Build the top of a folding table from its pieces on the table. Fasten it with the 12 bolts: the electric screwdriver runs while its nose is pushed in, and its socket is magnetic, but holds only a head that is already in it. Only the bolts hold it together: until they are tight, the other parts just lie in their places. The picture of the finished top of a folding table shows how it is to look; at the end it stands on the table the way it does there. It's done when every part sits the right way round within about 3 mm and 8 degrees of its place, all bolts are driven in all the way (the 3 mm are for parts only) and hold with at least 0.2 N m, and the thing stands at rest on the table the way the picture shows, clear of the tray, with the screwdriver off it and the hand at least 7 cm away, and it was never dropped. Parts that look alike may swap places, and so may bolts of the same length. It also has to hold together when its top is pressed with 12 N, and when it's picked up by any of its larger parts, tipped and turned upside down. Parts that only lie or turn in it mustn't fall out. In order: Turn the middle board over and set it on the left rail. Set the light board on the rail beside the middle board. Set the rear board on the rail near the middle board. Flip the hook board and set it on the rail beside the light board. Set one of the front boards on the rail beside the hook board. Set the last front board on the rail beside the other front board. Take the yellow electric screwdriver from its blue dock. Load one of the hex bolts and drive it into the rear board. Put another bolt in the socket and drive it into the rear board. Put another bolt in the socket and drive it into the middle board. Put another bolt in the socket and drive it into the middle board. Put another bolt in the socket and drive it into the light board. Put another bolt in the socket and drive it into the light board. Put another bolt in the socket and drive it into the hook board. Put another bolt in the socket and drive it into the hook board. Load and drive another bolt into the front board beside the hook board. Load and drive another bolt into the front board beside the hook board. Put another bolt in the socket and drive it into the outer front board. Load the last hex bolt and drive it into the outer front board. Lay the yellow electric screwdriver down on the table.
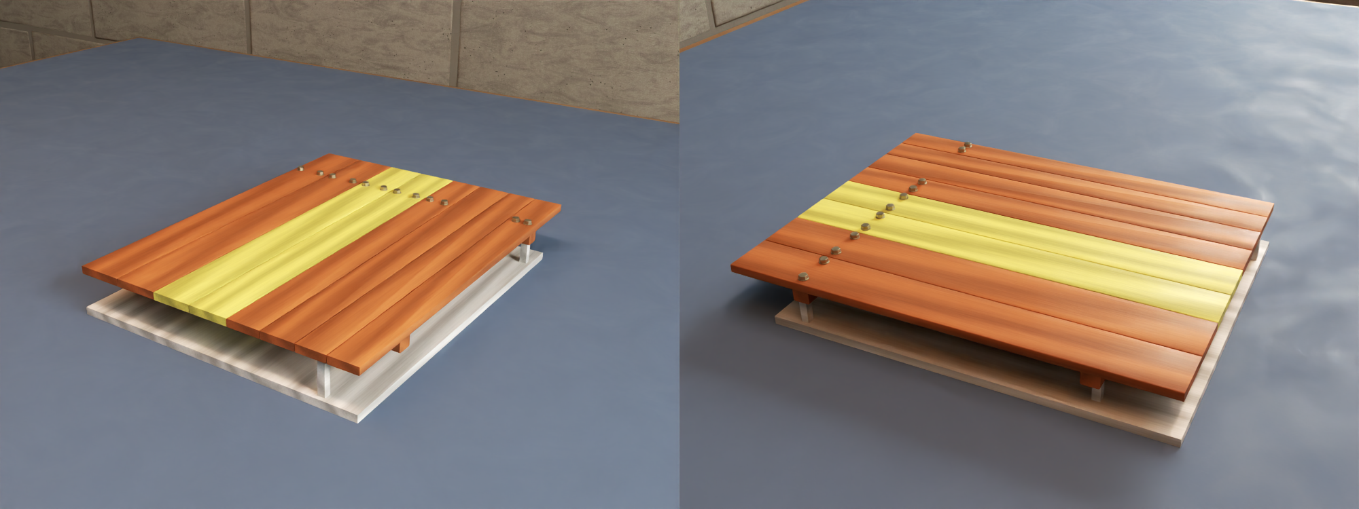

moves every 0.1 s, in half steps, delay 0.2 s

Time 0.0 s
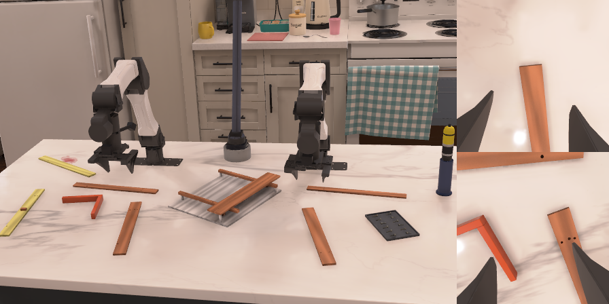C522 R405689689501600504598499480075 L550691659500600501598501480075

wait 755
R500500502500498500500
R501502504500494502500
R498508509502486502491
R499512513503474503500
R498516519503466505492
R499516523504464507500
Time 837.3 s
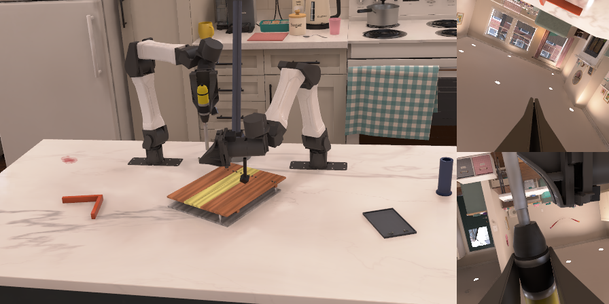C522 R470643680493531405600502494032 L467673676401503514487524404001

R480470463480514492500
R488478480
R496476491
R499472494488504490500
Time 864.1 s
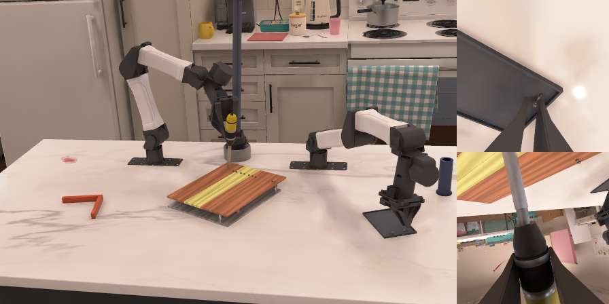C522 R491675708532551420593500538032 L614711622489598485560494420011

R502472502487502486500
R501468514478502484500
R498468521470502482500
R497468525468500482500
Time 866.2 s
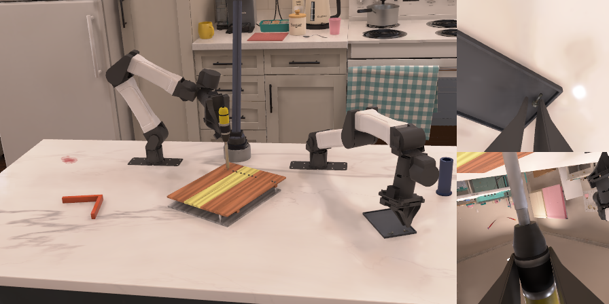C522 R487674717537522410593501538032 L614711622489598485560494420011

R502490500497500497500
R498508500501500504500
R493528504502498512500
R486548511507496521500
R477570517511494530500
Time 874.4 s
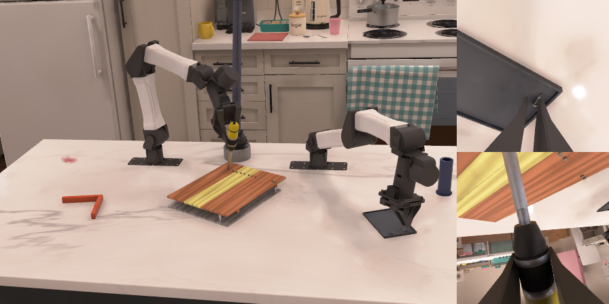C522 R492678705529563428594498535032 L614711622489598485560494420011

hold
hold
hold
hold
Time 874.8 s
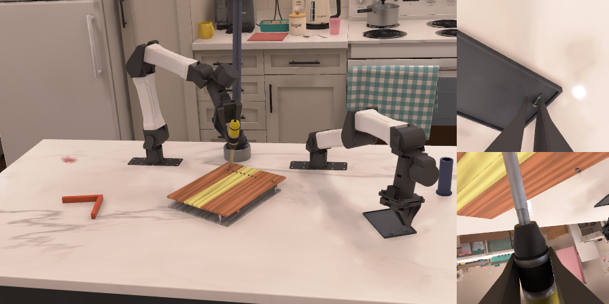C522 R493677704530562427593496535032 L614711622489598485560494420011

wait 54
L499494506
L499488506502502500500
L501480512505508495500
L498474519509514492500
L493478526516520486500
L488494539525526484500
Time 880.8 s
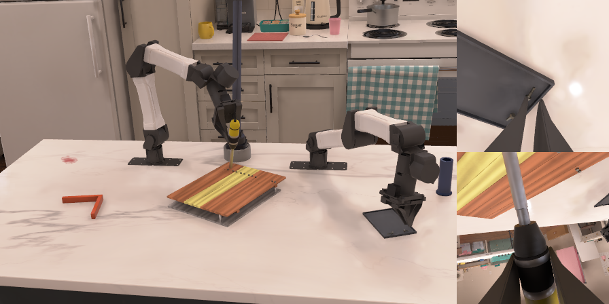C522 R493677704530562427594496535032 L615709620492598481558490419011

L482518543532528485500
L486534540532526487500
L492526528527520490500
L496518521519514494500
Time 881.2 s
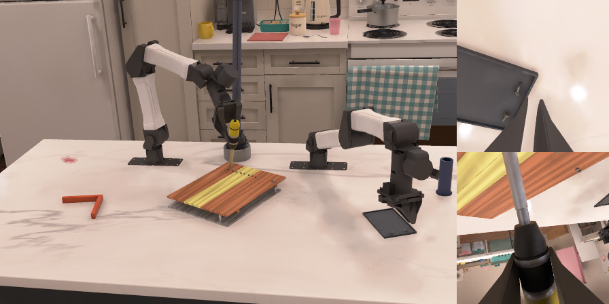C522 R493677704530562427594496535032 L616706618501599483545484412011

hold
L488520541
hold
hold
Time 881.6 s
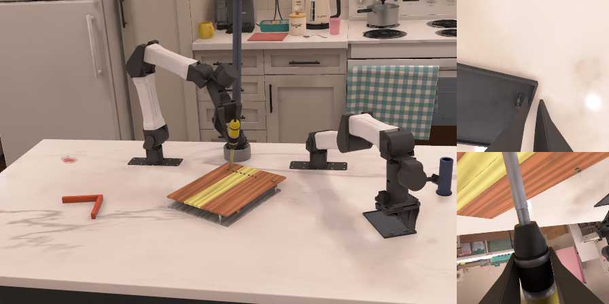C522 R493677704530562427594496535032 L616710617508599488533486407011

hold
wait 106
L489508537
L492506530515502503500
L492502528515502503500
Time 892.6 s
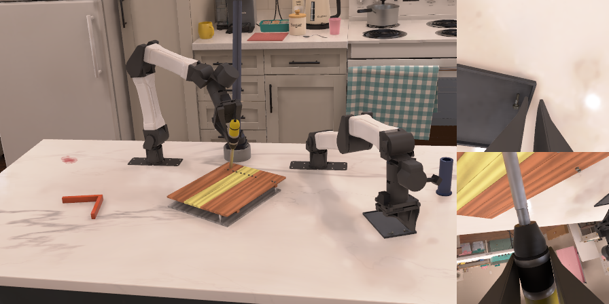C522 R493677704530562427594496535032 L616711617508599489533487407011

L492490520509500502500
L492478520505496503511
L486474540509490506500
L482464549510484510515
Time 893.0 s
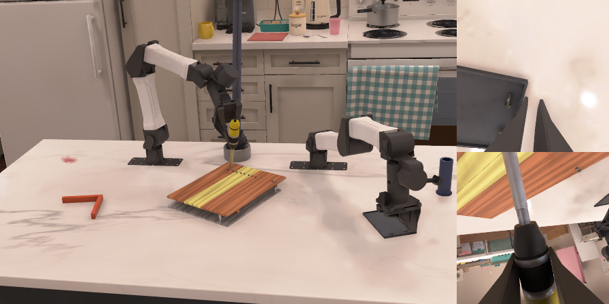C522 R493677704530562427594496535032 L617709614509598484533481408011

L480480559512480516500
L478512570519480521505
L481528557516484517500
L489522525506488511500
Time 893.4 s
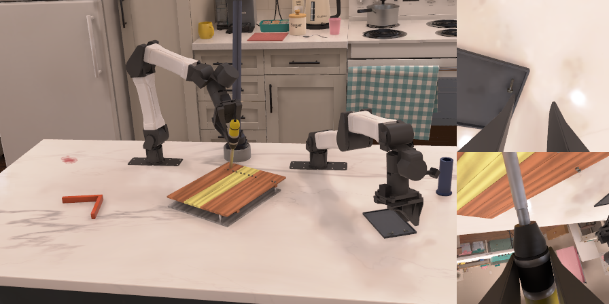C522 R493677704530562427594496535032 L615705618506599484542483411035

L495508507
hold
hold
hold
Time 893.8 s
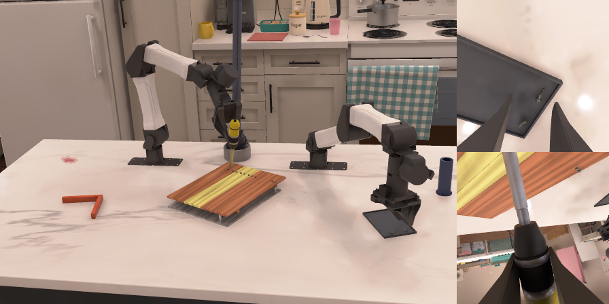C522 R493677704530562427594496535032 L613712626498600494551496414040

hold
hold
hold
hold
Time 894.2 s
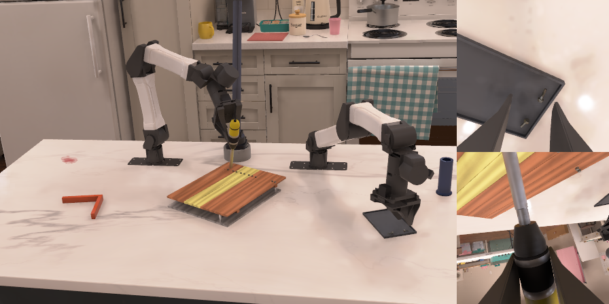C522 R493677704530562427594496535032 L613711625498600493550494414040

hold
hold
L502492498
hold
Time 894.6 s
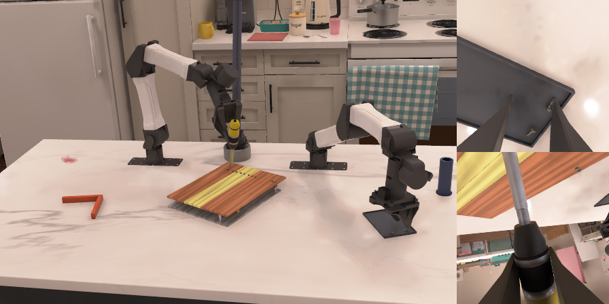C522 R493677704530562427594496535032 L613711625498600493551495414040

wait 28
L501494496496504501500
L501498494498510498500
L498504492498518498500
L502506489498524498500
L500510490500524498500
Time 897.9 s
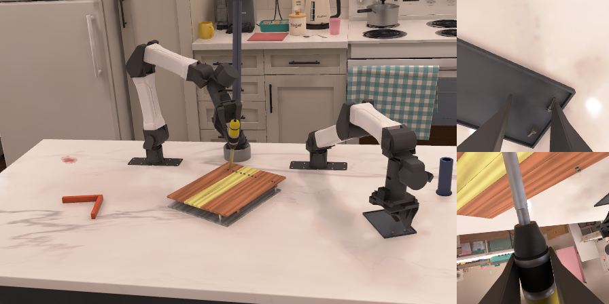C522 R493677704530562427594496535032 L612712625498600493547495412040

L498506490499518496500
L494504489498512498500
L494506489
hold
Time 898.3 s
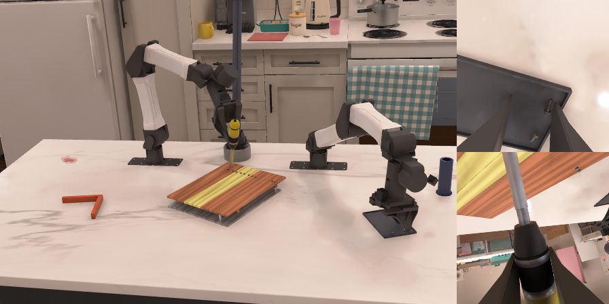C522 R493677704530562427594496535032 L613713624499600494535495407040

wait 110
L494502491
L496496493498502500500
L499488496498496500495
L502478500498488500500
L503474505498478500491
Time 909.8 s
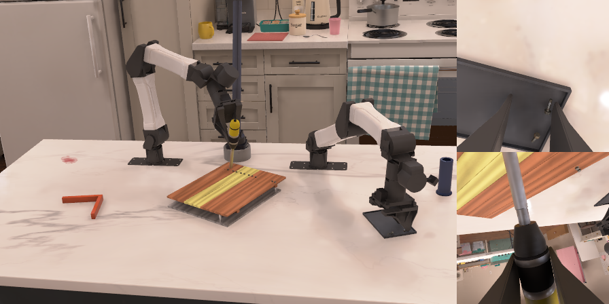C522 R493677704530562427594496535032 L613713625499600495534495406040

L504478509498468500500
L505486515498462500492
L508490517498460500500
L506488517498460500494
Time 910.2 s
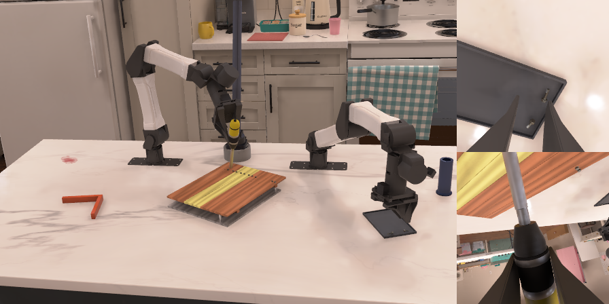C522 R493677704530562427594496535032 L614707625501600492546493412027

L505484515498458498500
L505478513496458499500
L504474509493460497500
L502478508494460499500
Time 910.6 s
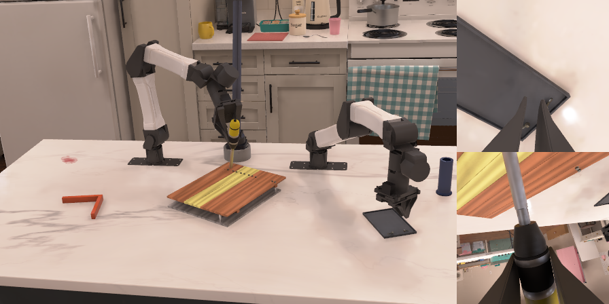C522 R493677704530562427594496535032 L614707628502600492566493425013

L500482508494460499500
L500482508494460499503
L497484507494460501500
L495486505494460501495
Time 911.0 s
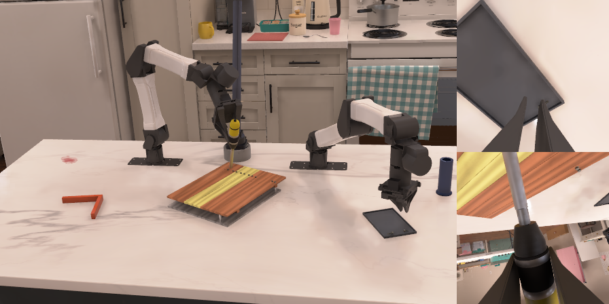C522 R493677704530562427594496535032 L614703630505599489586490449013

L496484501494460499500
L496486501494460499500
L497486503494458501500
L492492502497460503500
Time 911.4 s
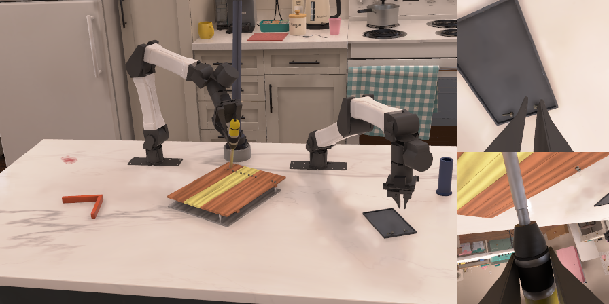C522 R493677704530562427594496535032 L613702631507599488596490474011

L492492500494460501500
L490498502497460503500
L493500504499458504500
L490500500498460502500
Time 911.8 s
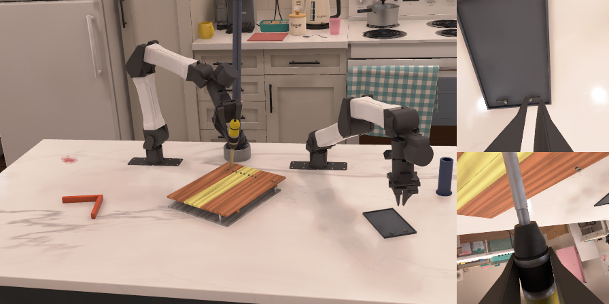C522 R493677704530562427594496535032 L611699630510598485600490502011

L488502501498460502500
L489504506501458504500
L488506502501458506500
L487504499499460504500
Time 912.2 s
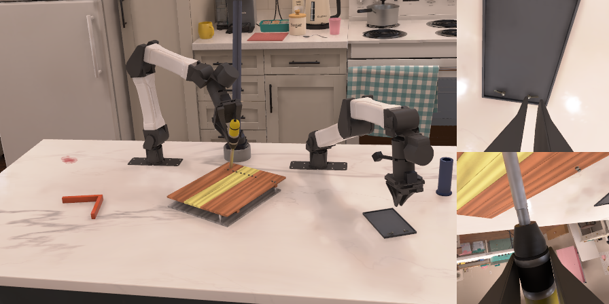C522 R493677704530562427594496535032 L609699628512598484595493529011

L484508501503460505500
L485510505506460507500
L482512510508460507500
L475518528514460509500
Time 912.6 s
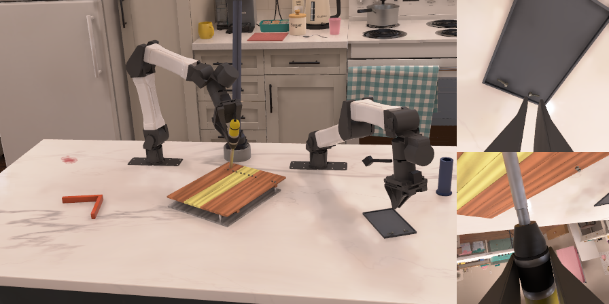C522 R493677704530562427594496535032 L607700625514597483584497554011

L472524533517460511500
L476518523512460510500
L481506514508462507500
L484504510506460507500
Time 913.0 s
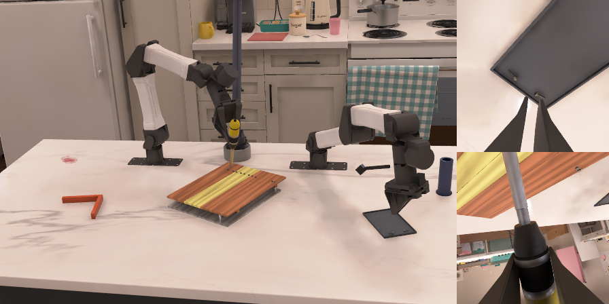C522 R493677704530562427594496535032 L606702622516597482568502573011

L485510507508460507500
L486516509509460506500
L483526524516460509500
L479530537521460512500
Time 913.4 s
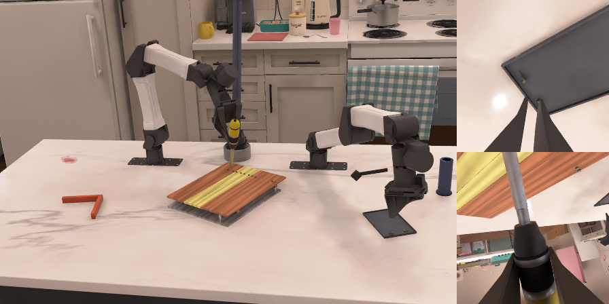C522 R493677704530562427594496535032 L604703618517597483543508590011

L479524537521460512500
L482514530518462508500
L481524537522462510500
L475536556530460514500
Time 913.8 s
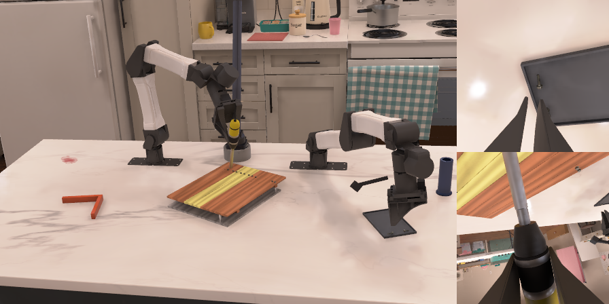C522 R493677704530562427594496535032 L604706614518597483516514598011

L473542573536462517500
L476536571535468513500
L480514559528476508500
L480506559526486509500
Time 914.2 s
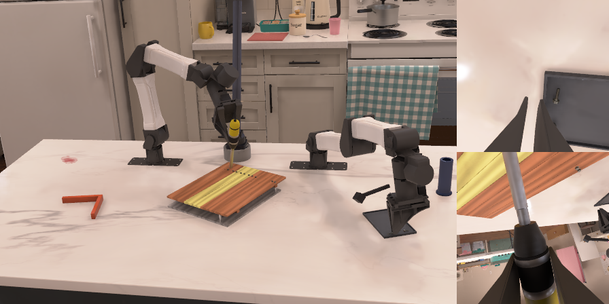C522 R493677704530562427594496535032 L604710610519597484490518598011

hold
hold
hold
L479504564
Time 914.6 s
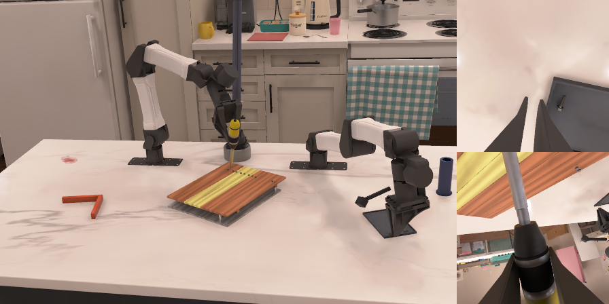C522 R493677704530562427594496535032 L604711609519597486478518596011

hold
hold
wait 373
L481502563526500507505
L483500565
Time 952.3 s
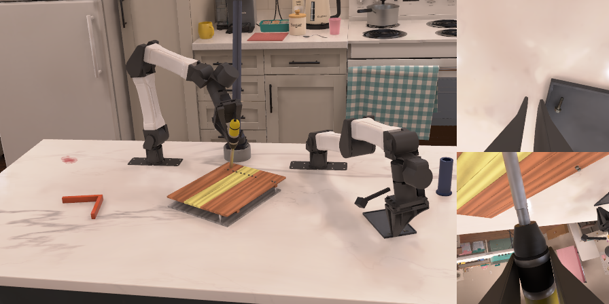C522 R493677704530562427594496535032 L604712609519597487479517596011

L490492557521504504520
L492482547515508501500
L497480544510508500517
L503486532504506499500
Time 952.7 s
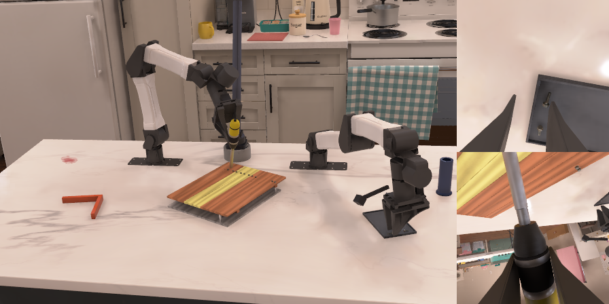C522 R493677704530562427594496535032 L603713615518598494480510597034

L506494517499504496506
L506498509
hold
hold
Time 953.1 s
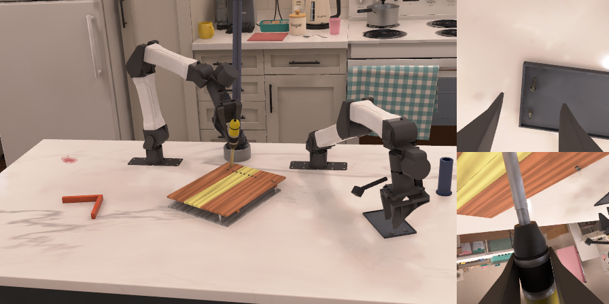C522 R493677704530562427594496535032 L602712621518598498484505599056

L504496499
hold
hold
hold
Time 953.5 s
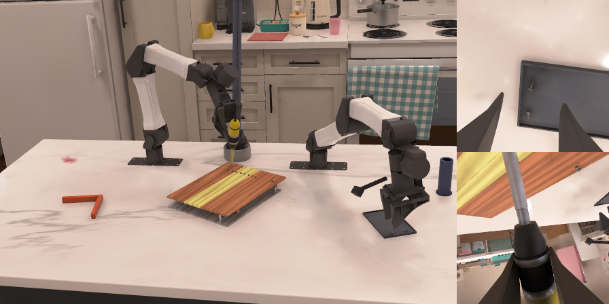C522 R493677704530562427594496535032 L602711621518598496484507598056

hold
hold
hold
hold
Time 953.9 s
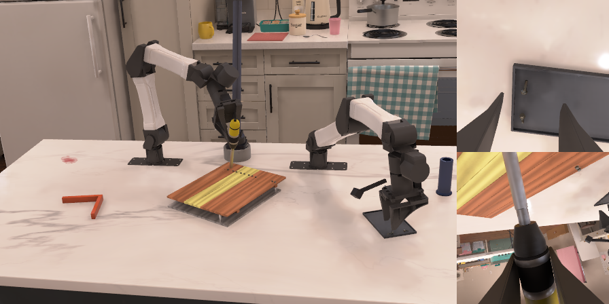C522 R493677704530562427594496535032 L603711620519598496484508598056

L503502505
hold
hold
hold
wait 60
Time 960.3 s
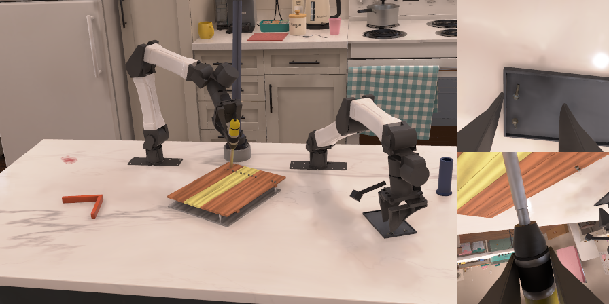C522 R493676704530562427594496535032 L603711621518598496484507598056

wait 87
L502502502500500500500
L503508503500500502500
L501512504
L500512502498498502500
L500510502499498504500
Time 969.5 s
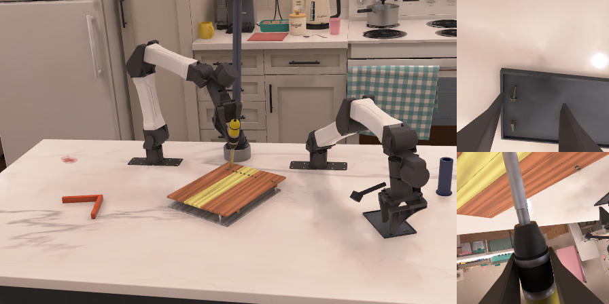C522 R493676704530562427594496535032 L603713621517598497483506598056

hold
L500506500
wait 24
L500506502500500500493
L500508502
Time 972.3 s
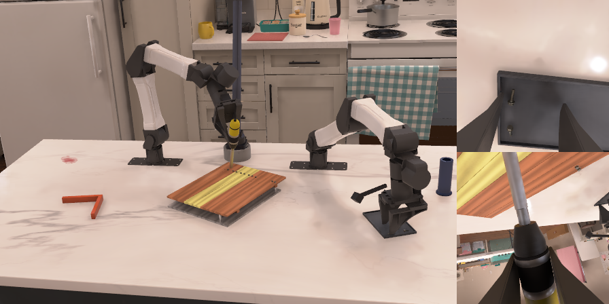C522 R493676704530562427594496535032 L602714622516599497483506598056

L501510504502500500490
hold
L502508510504498501493
hold
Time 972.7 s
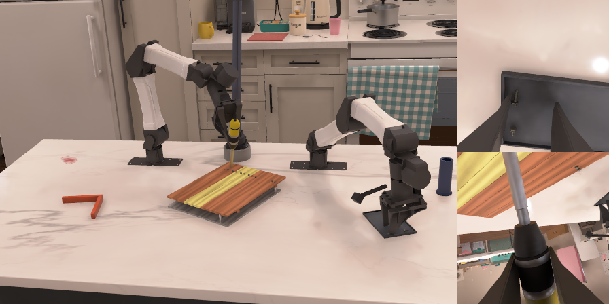C522 R493676704530562427594496535032 L602714621516599496483507598042

hold
L499506506504500499493
hold
L503506505502500502500
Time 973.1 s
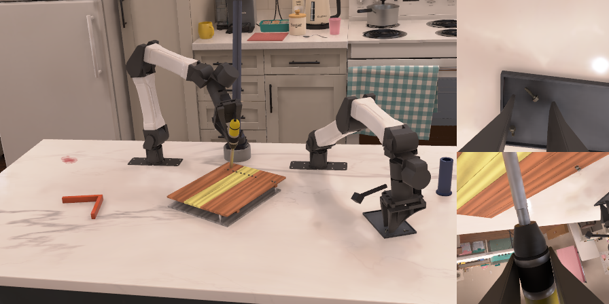C522 R493676704530562427594496535032 L602714621516599496482507598028

L503506503502500502493
L499506504
L498506502502500500493
hold
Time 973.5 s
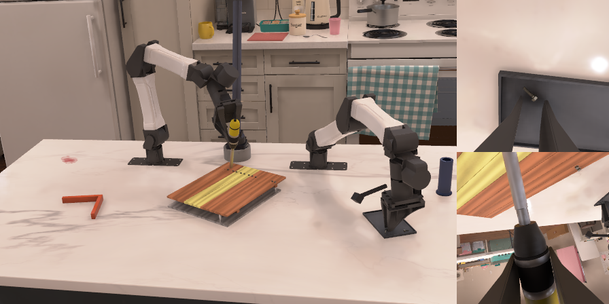C522 R493676704530562427594496535032 L603714622516599497483506598021

L503506505502498502495
hold
hold
hold
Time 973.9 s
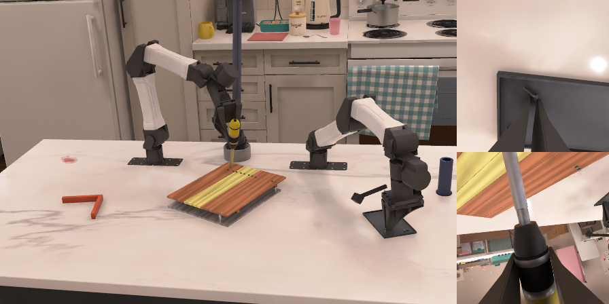C522 R493676704530562427594496535032 L603714622515599497482506598007

L500504500500500500504
L500502502
L503500503
L500496502
L500492502
